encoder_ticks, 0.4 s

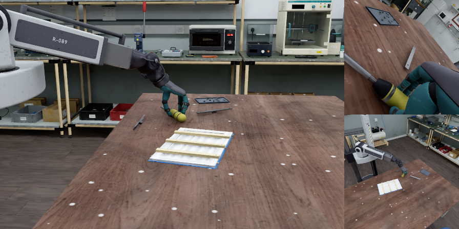R joints -45 74 89 -18 -40 25, 530 448 785, 2 -4 -100, 87 49 0, 29, tips 16 25 121, 21 70 123, 4 70 123, -13 69 120, -28 66 107. Torso joints 645. Base. Camera 653 -992 1165, -9 96 -26, 100 9 0
1537,2888,89,1846,1597,2328,29,16,25,121,21,70,123,4,70,123,-13,69,120,-28,66,107,645,0,0,2048

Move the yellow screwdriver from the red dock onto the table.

1537,2888,89,1847,1597,2328,33,16,23,121,21,71,123,4,72,123,-13,71,120,-28,68,107,645,0,0,2048
